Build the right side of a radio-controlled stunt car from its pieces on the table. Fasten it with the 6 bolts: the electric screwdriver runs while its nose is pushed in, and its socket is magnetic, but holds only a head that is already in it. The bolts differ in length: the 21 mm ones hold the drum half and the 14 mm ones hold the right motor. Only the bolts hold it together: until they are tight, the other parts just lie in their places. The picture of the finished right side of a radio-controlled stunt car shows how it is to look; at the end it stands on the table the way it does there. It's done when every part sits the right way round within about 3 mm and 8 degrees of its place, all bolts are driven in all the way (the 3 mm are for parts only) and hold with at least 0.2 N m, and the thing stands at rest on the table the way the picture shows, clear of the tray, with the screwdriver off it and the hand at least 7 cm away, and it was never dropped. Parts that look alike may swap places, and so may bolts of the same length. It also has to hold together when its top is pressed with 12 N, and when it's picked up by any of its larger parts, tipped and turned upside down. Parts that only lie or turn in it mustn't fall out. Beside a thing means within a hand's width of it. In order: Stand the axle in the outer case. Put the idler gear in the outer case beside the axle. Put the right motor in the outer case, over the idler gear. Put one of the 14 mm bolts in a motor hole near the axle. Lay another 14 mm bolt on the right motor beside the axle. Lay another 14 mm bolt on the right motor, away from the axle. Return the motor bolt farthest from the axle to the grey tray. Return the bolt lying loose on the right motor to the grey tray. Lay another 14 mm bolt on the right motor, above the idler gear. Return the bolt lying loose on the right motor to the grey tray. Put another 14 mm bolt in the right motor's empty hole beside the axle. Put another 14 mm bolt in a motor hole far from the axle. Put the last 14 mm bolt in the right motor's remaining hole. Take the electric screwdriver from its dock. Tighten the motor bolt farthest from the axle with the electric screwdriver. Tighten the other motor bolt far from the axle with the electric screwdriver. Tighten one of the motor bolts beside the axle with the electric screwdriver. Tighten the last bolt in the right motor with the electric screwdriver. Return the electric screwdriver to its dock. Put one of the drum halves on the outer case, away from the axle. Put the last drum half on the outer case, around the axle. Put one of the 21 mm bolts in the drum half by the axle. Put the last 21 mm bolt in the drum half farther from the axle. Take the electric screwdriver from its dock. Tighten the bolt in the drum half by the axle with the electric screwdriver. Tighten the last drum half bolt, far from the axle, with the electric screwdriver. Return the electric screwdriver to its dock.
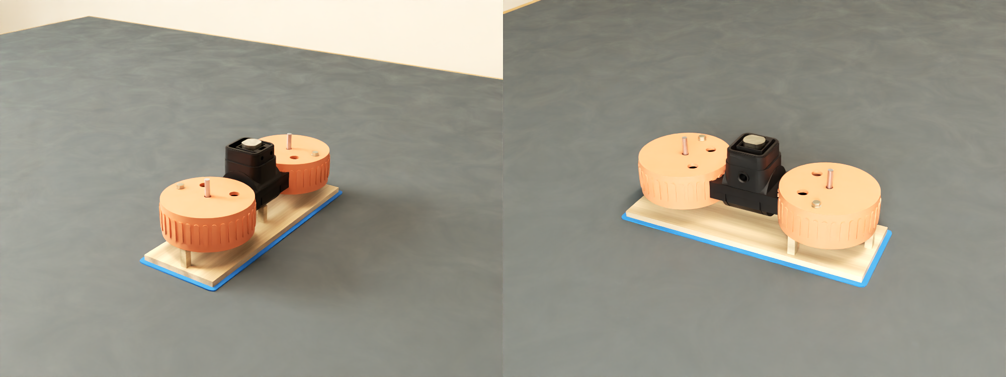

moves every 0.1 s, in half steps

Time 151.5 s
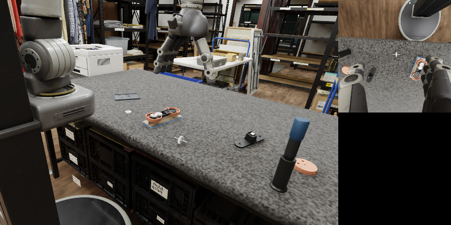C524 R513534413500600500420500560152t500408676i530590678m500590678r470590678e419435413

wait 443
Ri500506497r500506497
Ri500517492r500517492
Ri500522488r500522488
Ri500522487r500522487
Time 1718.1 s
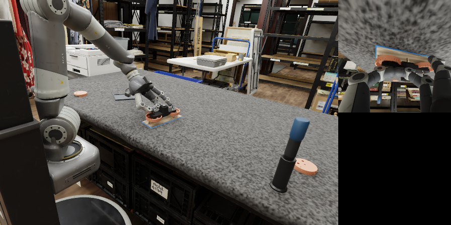C524 R486594472555575465553500585000t500490658i530595676m500508660r470595676e407493422

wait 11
R502500501
hold
R500500500
hold
hold
hold
hold
hold
hold
hold
hold
hold
R501500498
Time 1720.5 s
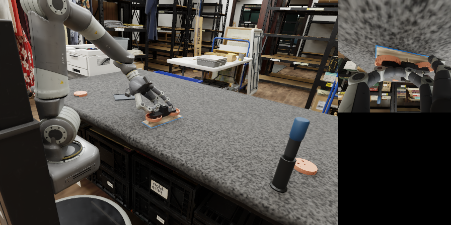C524 R487594472556575465553500585000t500490658i530595676m500508660r470595676e407493422

hold
hold
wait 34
R500502500
hold
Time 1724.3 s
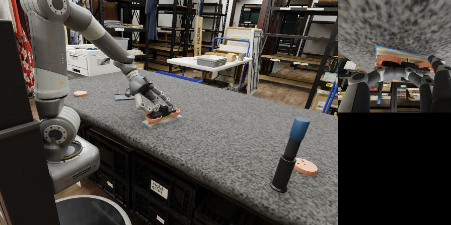C524 R487595472555575465553500585000t500490658i530595676m500508660r470595676e407493422

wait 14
R500502500
hold
hold
hold
hold
hold
hold
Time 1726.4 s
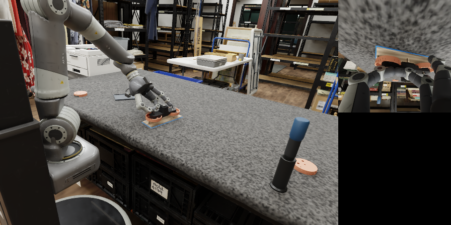C524 R487595472555575465553500585000t500490658i530595676m500508660r470595676e407493422

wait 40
R500500500
hold
hold
R502498501
hold
R500498500499500497500
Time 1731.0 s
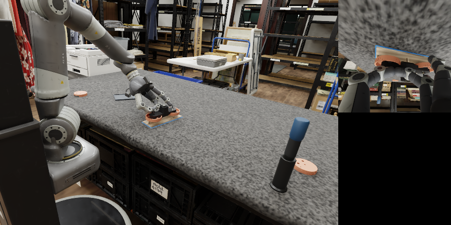C524 R487594472556575465553500585000t500490658i530595676m500508660r470595676e407493422

R499498502498500495500
R497500501497500494500
R498500499496500495500
R498500499497500496500
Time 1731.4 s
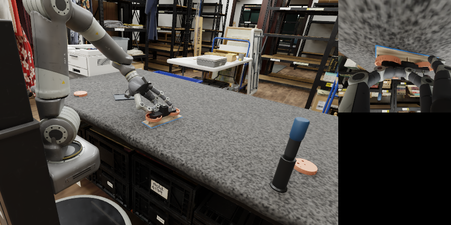C524 R487594472559572463553500585000t500490658i530595676m500508660r470595676e409493422

hold
R500500500498500499500
hold
hold
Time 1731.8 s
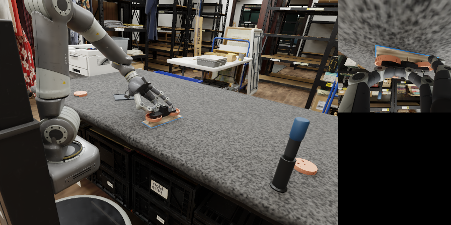C524 R487594472559571462553500585000t500490658i530595676m500508660r470595676e409493422

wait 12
R500502500
hold
hold
hold
hold
hold
hold
hold
hold
hold
hold
hold
R498500499
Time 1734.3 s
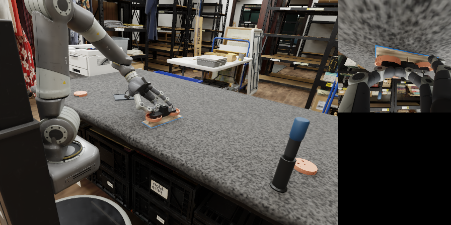C524 R487595472559571462553500585000t500490658i530595676m500508660r470595676e410493423

hold
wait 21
R503500499
hold
hold
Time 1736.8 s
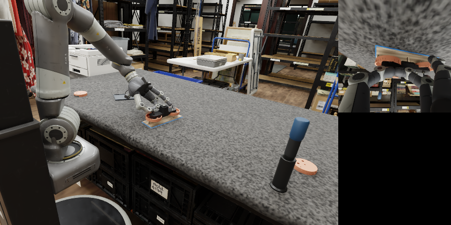C524 R487595472559571462553500585000t500490658i530595676m500508660r470595676e409493423

hold
hold
hold
hold
hold
hold
hold
hold
hold
hold
hold
hold
hold
hold
hold
hold
hold
hold
hold
hold
R499500502
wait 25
R499500497
hold
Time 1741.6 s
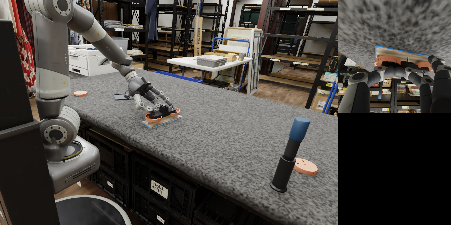C524 R486595472559571462553500585000t500490658i530595676m500508660r470595676e409493422

hold
hold
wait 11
R502500501
hold
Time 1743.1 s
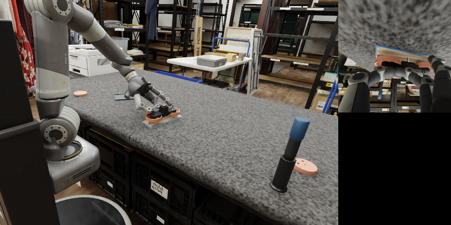C524 R487595472559571462553500585000t500490658i530595676m500508660r470595676e409493423

hold
hold
hold
hold
hold
hold
hold
hold
hold
hold
hold
hold
hold
hold
hold
hold
hold
hold
hold
hold
hold
hold
hold
hold
hold
hold
hold
hold
hold
hold
hold
hold
hold
hold
hold
hold
hold
hold
hold
hold
hold
hold
hold
hold
hold
hold
hold
hold
R500502500
hold
hold
hold
hold
hold
hold
hold
hold
hold
hold
hold
hold
hold
hold
hold
hold
hold
hold
Rm500484490
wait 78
R499502502
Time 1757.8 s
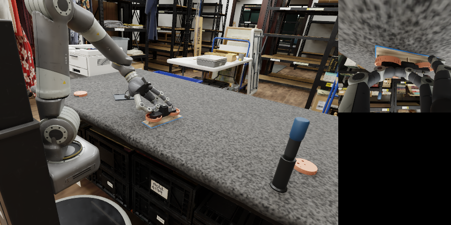C524 R487595472559571462553500585000t500490658i530595676m500508660r470595676e410493423

hold
hold
hold
hold
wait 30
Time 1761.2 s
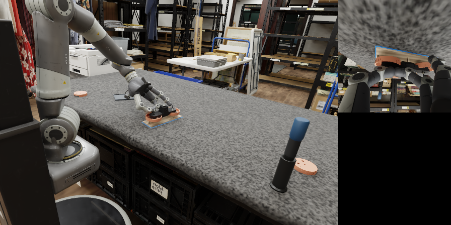C524 R486595472559571462553501585000t500490658i530595676m500508660r470595676e410493423

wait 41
R500502500
hold
hold
hold
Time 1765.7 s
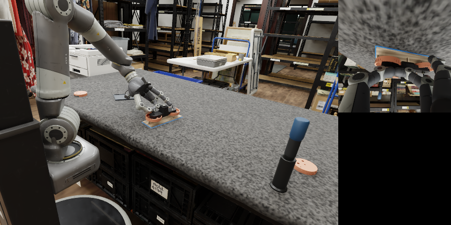C524 R486595472559571462553500585000t500490658i530595676m500508660r470595676e410493423

hold
hold
hold
hold
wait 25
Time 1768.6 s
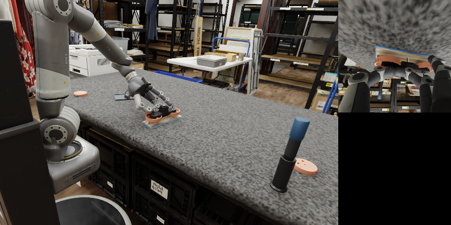C524 R486595472559571462553500585000t500490658i530595676m500508660r470595676e410493423

hold
hold
hold
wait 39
R501500498
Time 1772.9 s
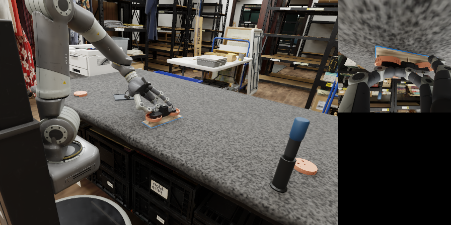C524 R486595472559571462553501585000t500490658i530595676m500508660r470595676e410493423

hold
hold
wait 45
Rt500506497m500491495
Rt500501500m500499500
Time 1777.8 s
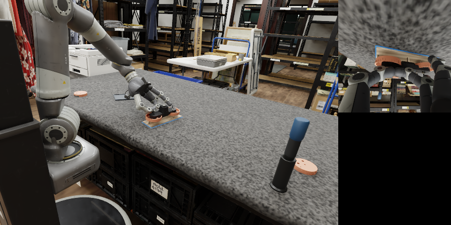C524 R487595472559571462553500585000t500490658i530595676m500508660r470595676e410493423

Rt500498500m500501500
Rt500497500i500502499m500503500r500502499
Rt500495500i500514493m500505500r500515492
Ri500520489m500504499r500519489
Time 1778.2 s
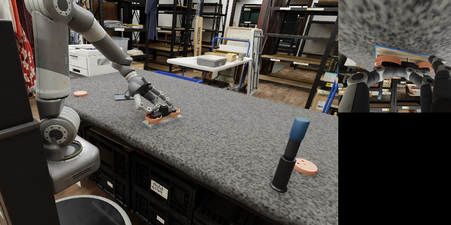C524 R487595472559571462553500585000t500487658i530599674m500511661r470599674e410493423

Ri500517490
Rt500498500r500509494
Rt500498500
hold
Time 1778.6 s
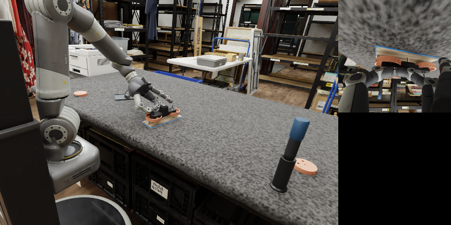C524 R487595472559571462553500585005t500485658i530615665m500513660r470615665e410493423

hold
hold
hold
R502498501
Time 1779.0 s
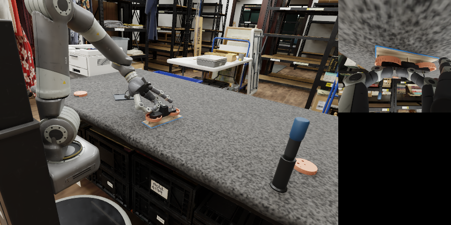C524 R487595472559571462553500585006t500484658i530615664m500513660r470615664e410493423

R502494501502500501500
R500488500504500505500t500500501i500503498r500503498
R497484501506502510500t500501500i500506495r500506495
R496482503507500513500i500507495r500507495
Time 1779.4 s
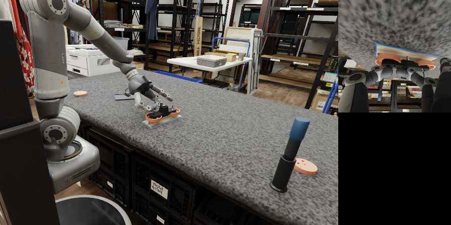C524 R486593472556574464554500584006t500484658i530618662m500513660r470618662e406493421

R498482504508500511500i500506495r500506495
R497484501509500509500
R500492500505500507500
R500496500i500501499r500501499
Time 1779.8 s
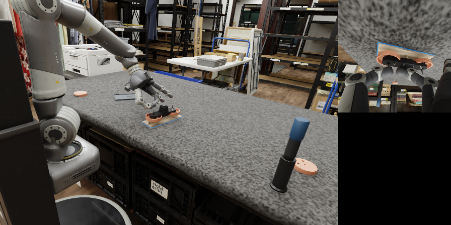C524 R486590472551580468553500585006t500485658i530624658m500513660r470624658e401493420

hold
R500500500
hold
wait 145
R500498500
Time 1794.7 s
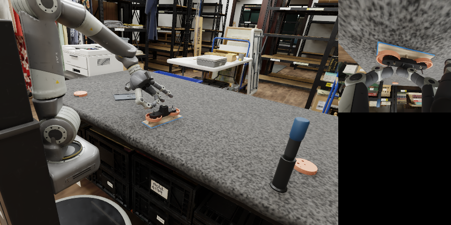C524 R486590472550580468553500585005t500485658i530624657m500513660r470624657e402493420

R500494500
R497490505501498503500
R491488516505494507500
R485488528508490511500
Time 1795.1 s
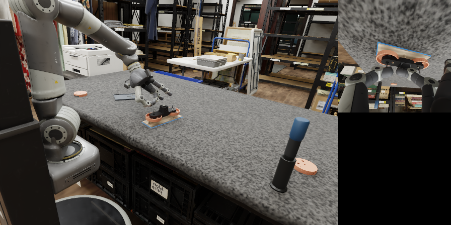C524 R484588475548583471551500586005t500485658i530624657m500513660r470624657e400493419

R479490543509486516500
R474494559513482523500
R468502576516476529500
R463506585516472534500
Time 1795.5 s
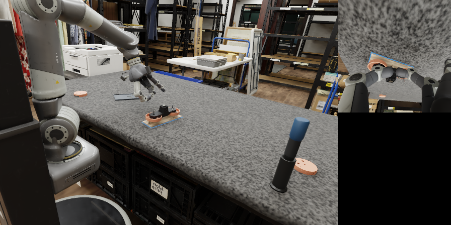C524 R478587490535593486536500593005t500485658i530624657m500513660r470624657e402493419

R460510590514472537500
R461512592513472539500
R460514594512472541500
R460516594510470540500e602516535
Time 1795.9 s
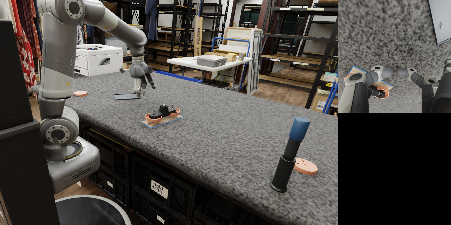C524 R468590510509600499515500599005t500485658i530624657m500513660r470624657e417494425

R461518595507470541500
R462516593506472540500
R461516592503472540500
R462516586501472539500
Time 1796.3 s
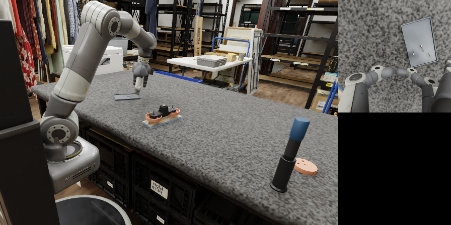C524 R459593531479598500493499600005t500485658i530624657m500513660r470624657e442502437

R469522577500476534500
R473522563499482527500
R478520545499488518500
R486518529500492512500
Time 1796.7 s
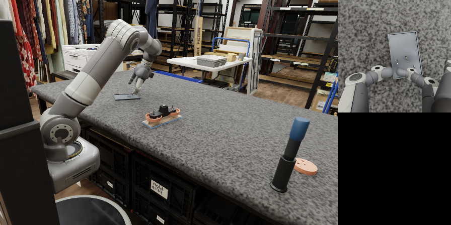C524 R453597543462592494481498598005t500485658i530624657m500513660r470624657e457515451

R491514516501496507500
R499510506
hold
hold
R500500500
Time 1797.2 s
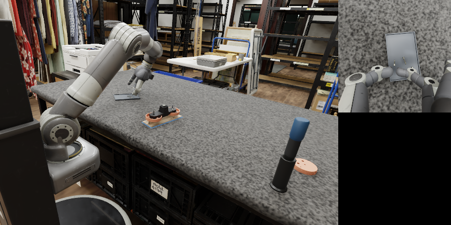C524 R452599544460592494480497598005t500485658i530624657m500513660r470624657e459518454

hold
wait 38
R496504500
R490508497
R483514498
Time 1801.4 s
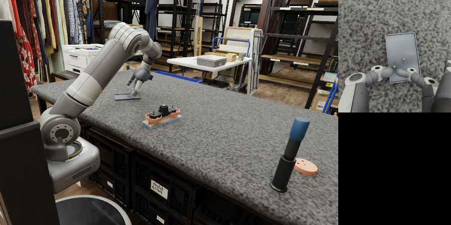C524 R451600544460592494480497598005t500485658i530624657m500513660r470624657e458518453

R480518496
R483520498500502500500
R489516499
R495512502
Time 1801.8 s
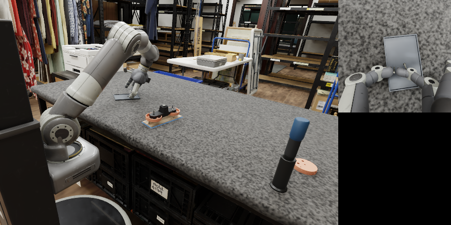C524 R448604544460592495481497598005t500485658i530624657m500513660r470624657e458517453

R497506505
R499502506
R499500506
R499500506
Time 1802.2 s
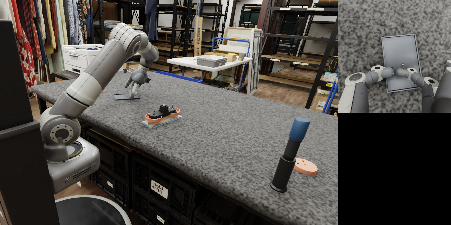C524 R447605545460592495481497598005t500485658i530624657m500513660r470624657e458518454

R500500504
R500500504
R499500506
R498500508
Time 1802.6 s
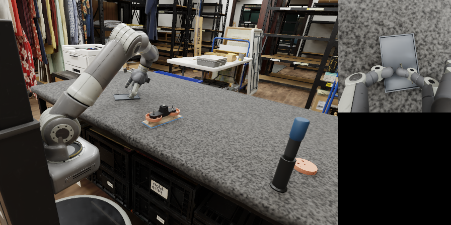C524 R447605547460592495481497598005t500485658i530624657m500513660r470624657e458519455

R499500506
R498500504
R499500502
R499500502
